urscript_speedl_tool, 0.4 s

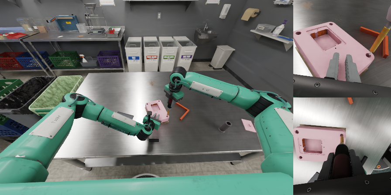R 154 488 424, -1 100 -1, 53 0 -85, 30. L 75 621 420, 43 40 81, 88 0 -47, 14. Base. Camera 707, 0 72 70, 100 0 0

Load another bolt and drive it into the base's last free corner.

speedl(in_tool([0.004, -0.003, 0.037, 0.00, 0.00, 0.00]), a=5) # right
rq_move(233) # right
speedl(in_tool([0.000, 0.000, 0.000, 0.00, 0.00, 0.00]), a=5) # left
rq_move(223) # left
set_base([0.000, 0.000, 0.000])
